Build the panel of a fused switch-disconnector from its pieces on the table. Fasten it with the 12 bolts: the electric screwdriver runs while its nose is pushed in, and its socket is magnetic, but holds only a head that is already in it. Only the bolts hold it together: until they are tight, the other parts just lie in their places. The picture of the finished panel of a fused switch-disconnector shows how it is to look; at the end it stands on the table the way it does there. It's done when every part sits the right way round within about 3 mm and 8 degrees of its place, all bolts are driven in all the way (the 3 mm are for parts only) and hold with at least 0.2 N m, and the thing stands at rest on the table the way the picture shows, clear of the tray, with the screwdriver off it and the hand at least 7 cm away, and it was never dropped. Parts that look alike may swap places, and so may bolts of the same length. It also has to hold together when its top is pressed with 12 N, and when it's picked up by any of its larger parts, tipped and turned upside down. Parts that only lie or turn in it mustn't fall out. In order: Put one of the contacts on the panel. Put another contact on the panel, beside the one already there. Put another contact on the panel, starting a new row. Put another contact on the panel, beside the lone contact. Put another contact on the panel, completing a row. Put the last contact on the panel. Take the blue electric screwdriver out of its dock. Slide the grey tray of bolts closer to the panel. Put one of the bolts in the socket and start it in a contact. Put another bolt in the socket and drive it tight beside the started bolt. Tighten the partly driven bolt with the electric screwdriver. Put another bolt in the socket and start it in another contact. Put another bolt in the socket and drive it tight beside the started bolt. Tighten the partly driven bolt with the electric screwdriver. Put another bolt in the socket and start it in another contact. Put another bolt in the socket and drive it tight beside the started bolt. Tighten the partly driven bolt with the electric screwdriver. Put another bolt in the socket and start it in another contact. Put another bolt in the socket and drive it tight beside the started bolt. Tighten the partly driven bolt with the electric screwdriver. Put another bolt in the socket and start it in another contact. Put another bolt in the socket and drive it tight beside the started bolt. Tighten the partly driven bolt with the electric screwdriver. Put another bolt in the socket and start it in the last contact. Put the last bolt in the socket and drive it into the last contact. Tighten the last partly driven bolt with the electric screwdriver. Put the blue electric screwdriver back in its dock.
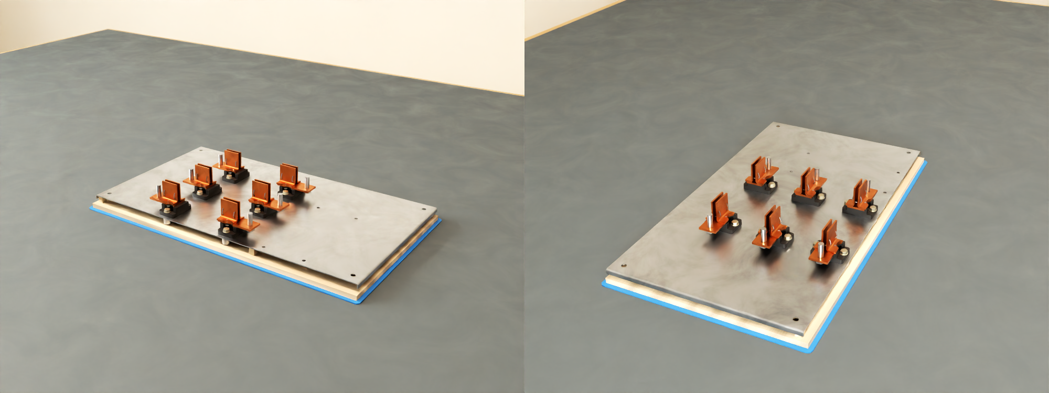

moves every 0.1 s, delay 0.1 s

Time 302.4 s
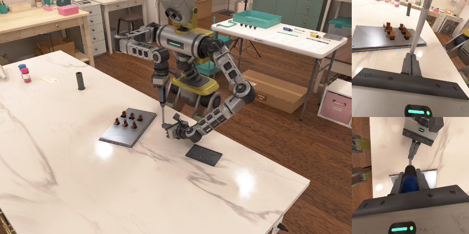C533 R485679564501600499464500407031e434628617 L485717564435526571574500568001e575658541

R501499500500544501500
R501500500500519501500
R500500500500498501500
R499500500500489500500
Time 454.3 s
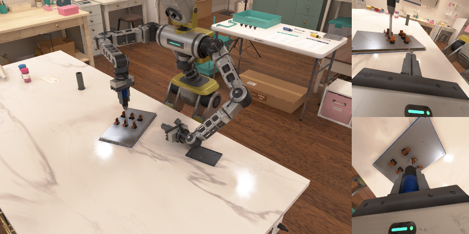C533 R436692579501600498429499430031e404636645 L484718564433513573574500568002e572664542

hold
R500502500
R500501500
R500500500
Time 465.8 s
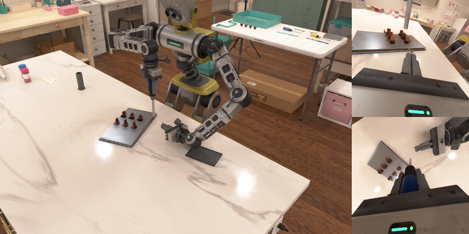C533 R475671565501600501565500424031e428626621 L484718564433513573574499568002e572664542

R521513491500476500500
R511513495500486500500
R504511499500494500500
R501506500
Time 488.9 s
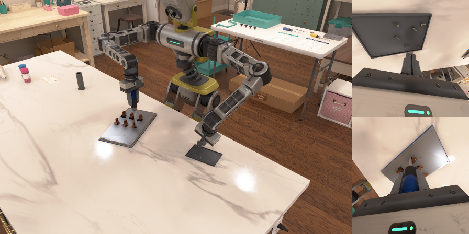C533 R448691575501600498429500430031e410635637 L531723534487589545434459563002e590637544

R502500499 L466497522499525530500
R502500500 L466497520497524531500
R502500501 L466497519496524531500
R500500501 L467497519494523532500e491506496
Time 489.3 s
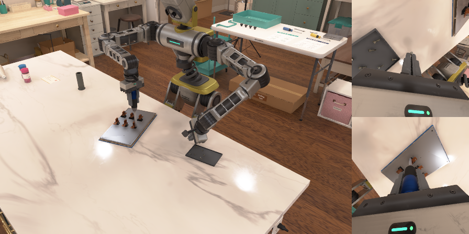C533 R449691574500600499429500430031e410635636 L516722543468579552484442580002e589640543

R499500500 L468496519493521533500
L469496519492520533500
L469496520491520533500
L469495520491519533500
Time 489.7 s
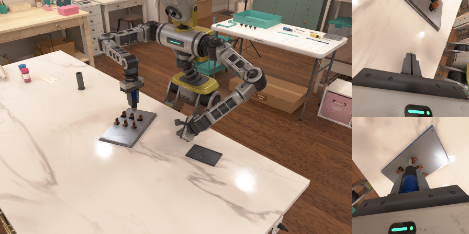C533 R449691574501600499429500430031e410635637 L502720551451565557537456582002e585644542

L470495520491517532500
L473496520492515528500
L478497518494511520500
L485499513497506510500
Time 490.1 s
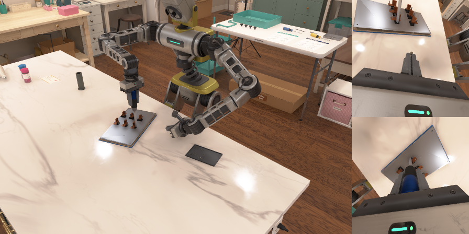C533 R449691574501600499429500430031e410635637 L489718560440548564569491572002e580651541

L491500508
hold
L499500501500500500500
L500500500
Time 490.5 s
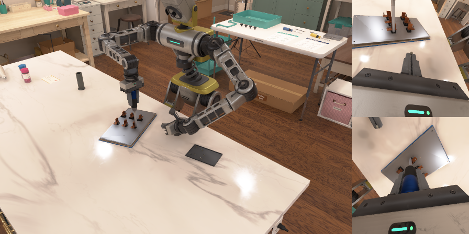C533 R449691574501600499429500430031e410635637 L484718564439545566573500568002e577654541

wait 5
R500501500
hold
R500503500
R500504500
R500504500
R501504499 L500500500
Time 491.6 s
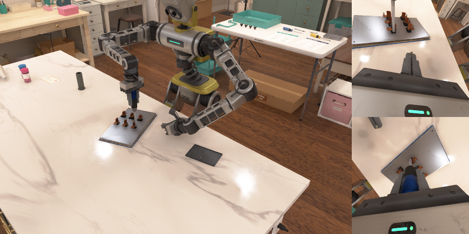C533 R449692574501600499429500430031e410635637 L484718564439545566573500568002e577654541

hold
hold
hold
hold
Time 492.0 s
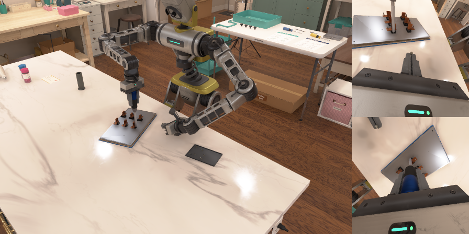C533 R449692574500600499429500430031e411635636 L485718564439545566573500568002e577654541

R500504500
hold
hold
hold
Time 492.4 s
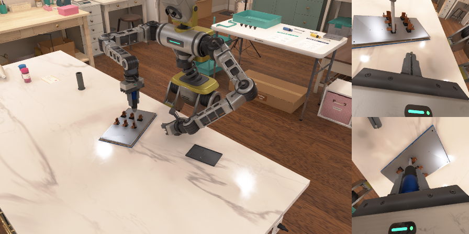C533 R449692574500600499429500430031e410635636 L485718564439545566573500568002e577654541

hold
hold
hold
hold
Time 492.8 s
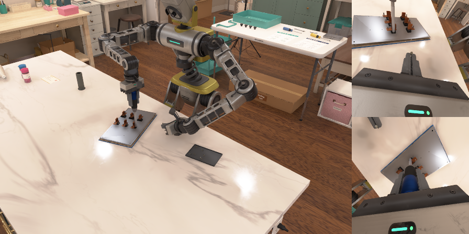C533 R449692574500600499429500430031e410635636 L485718564439545566573500568002e577654541

hold
R500501500
hold
R500500500
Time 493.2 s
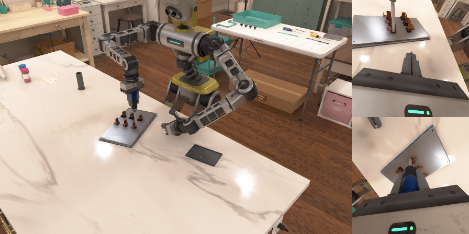C533 R449692574500600499429500430031e410635636 L485718564439545566573500568002e577654541

hold
hold
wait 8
R500498501
R501493501
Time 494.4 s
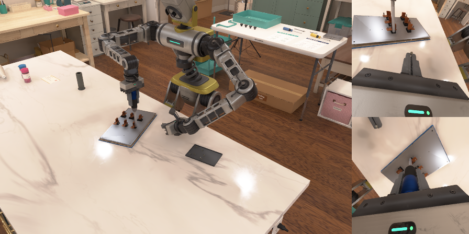C533 R449692574501600499429500430031e410635636 L484718564439545566573500568002e577654541

R502483500500497499500
R504471499500494500500
R510471496500485500500
R519478492500472500500
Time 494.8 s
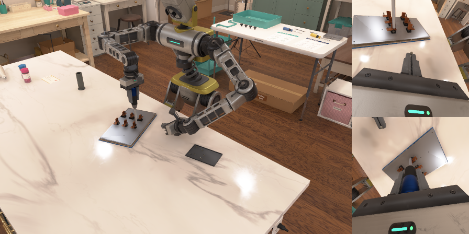C533 R449686575501600499432500427031e410632636 L484718564439545566573500568002e577654541

R525486490500463500500
R526490490500460500500
R526492491500460500500
R525492490500460500500
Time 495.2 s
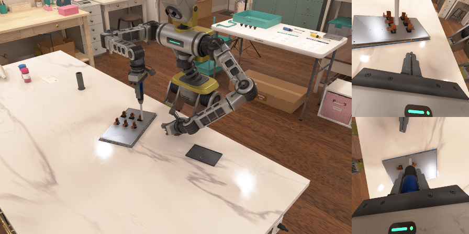C533 R459679571502600500475500403031e416629630 L484718564439545566573500568002e577654541

R526492489500460500500
R527493490499460500500
R527494490499460500500
R526494490500460500500
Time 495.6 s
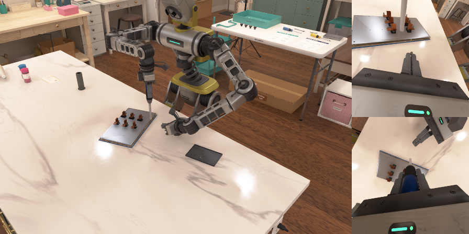C533 R470676567501600501534500406031e425627623 L484718564439545566573500568002e577654541

R524496490500462500500
R522500491500466500500
R515504494500476500500
R507509497500488500500
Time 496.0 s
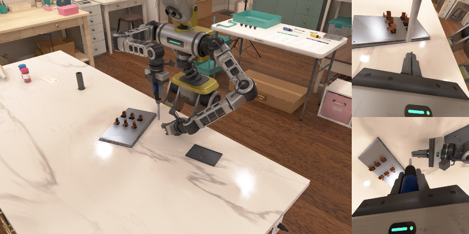C533 R481674563501600501578500438031e434627617 L484718564439545566573500568002e577654541

R501509499
hold
hold
hold
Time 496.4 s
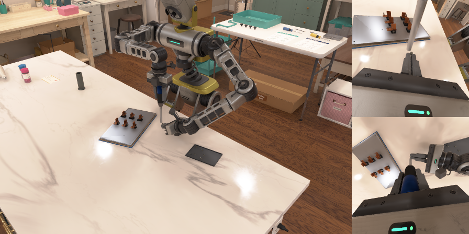C533 R483678562500600501585500447031e435628616 L484718564439545566573500568002e577654541

hold
hold
hold
hold
hold
hold
hold
hold
hold
hold
R500499500500499500500
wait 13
R502501502
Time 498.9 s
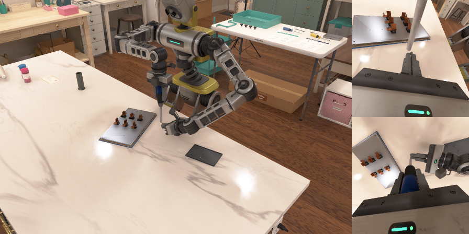C533 R483677562500600501585500447031e435628616 L484718564439545566573500568002e577654541

R504502504
R503502504
R502501503
R501501503
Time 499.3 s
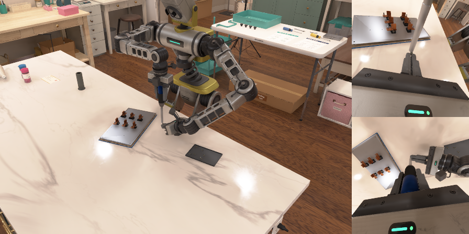C533 R484678563500600501585500447031e435629616 L484718564439545566573500568002e577654541

R501501503
R500502501
R500502500
R501501499
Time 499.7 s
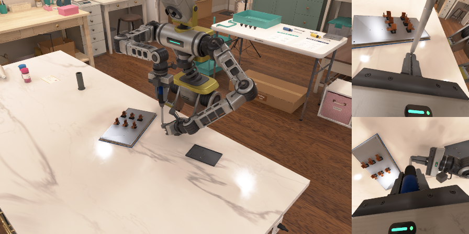C533 R484679564500600501585500447031e435629616 L484718564439545566573500568002e577654541

R502501498
R502501498
R502501498
R501500498 L501500500497500498500
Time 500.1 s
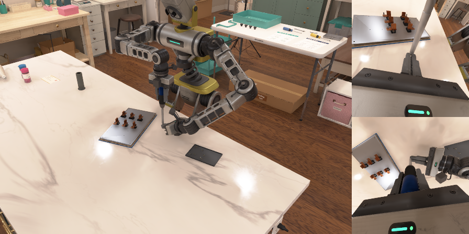C533 R484680564500600502585501447031e435630616 L485718564439545566573500568002e577654541

R501499499500503499500 L501500499495500495500
R500499500499521499500 L501500499494500494500
R499499501499541500500 L500499499493500494500
R499499501499551499500 L500499499e498491497
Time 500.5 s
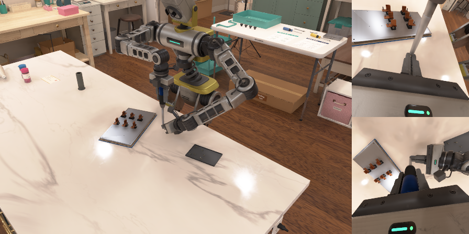C533 R485680563501600501572500431031e436630616 L485718563443554562573500568002e577652540

R499499501500553500500
R500500501500554500500
R500500500500554500500
R500500501500554500500
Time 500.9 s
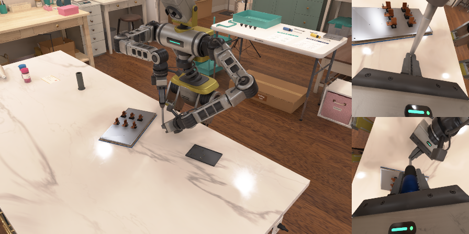C533 R484680564502600500501500400031e434629616 L485718563444556561573500568002e577649539

R500500501500554500500
R500500501500554500500
R500501501500551500500
R501501501500530500500
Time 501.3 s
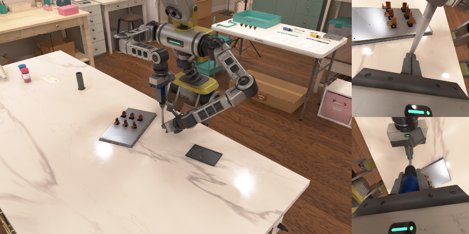C533 R484680564501600498430500429031e434628617 L485718563444556561573500568001e577649539

R501500500500505499500
R500499500500491499500
R499500500500489500500
R499500500500491500500
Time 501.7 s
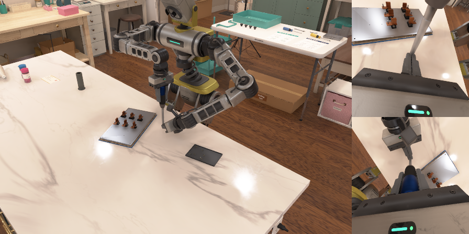C533 R484680564501600498424500435031e434628617 L485718563444556561573500568001e577649539

R500500499500494500500
R500500499500497500500
R500500500
hold
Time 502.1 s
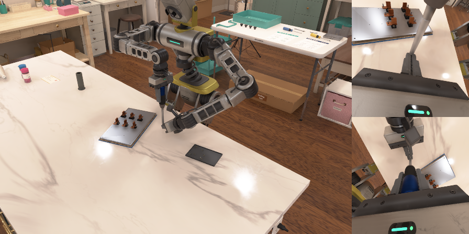C533 R484680564501600499429500429031e434628617 L485718563444556561573500568002e577649539

hold
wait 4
L500500500500500500514
L500500500500500500509
hold
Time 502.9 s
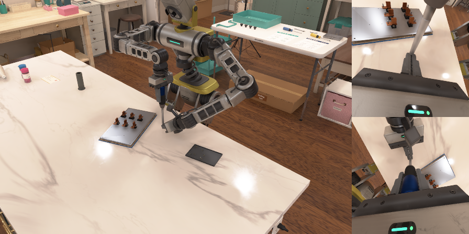C533 R484680564502600499429500430031e434628617 L485718563444556560573500568003e577649539

hold
hold
hold
hold
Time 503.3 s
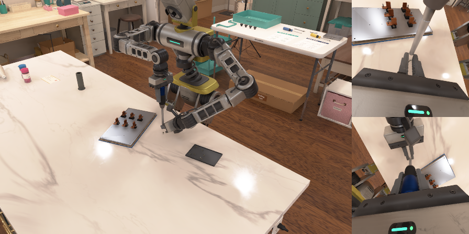C533 R484681564501600499429500430031e434628617 L485718563444556561573500568011e577649539

hold
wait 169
R500495500 L504499496
R500489500 L507499492499501500500
R494485507 L507501492491508498500
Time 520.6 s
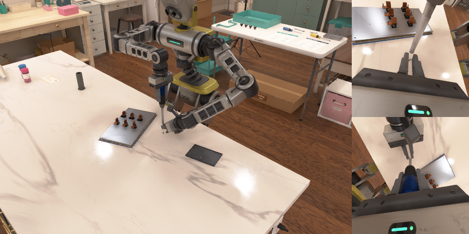C533 R484679564501600498429500430031e434628617 L486718562444557561573500568011e577649540

R484485516 L505503497481516495500
R473490525 L500506503473521493500
R467496530 L497508506470524493500
R465499532 L496508506470525493500
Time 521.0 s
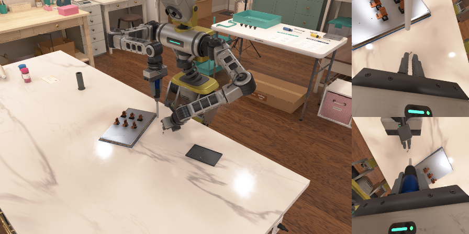C533 R476675571501600498429499430031e426625622 L487720562463577552588511546011e573645537

R466500532501500501500 L496508503469525492500
R472499528 L496508502469525492500e454482493
R478498522 L495506502469525493503
R487498513 L496505501471524493500
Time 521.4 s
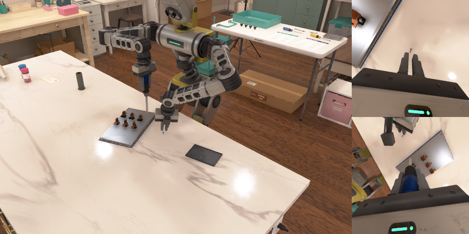C533 R463675584501600498429499430031e412626634 L486723563488597521599511505011e556638533

L495505501474521494495
L497510500483514496500
L498512499492507498500
L500509499
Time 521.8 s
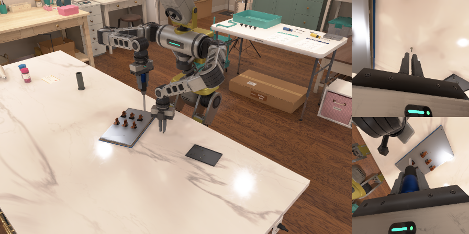C533 R460674586500600499429499430031e410627638 L484726563497600491597501477008e538635534

hold
hold
hold
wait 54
L500501500500492500500
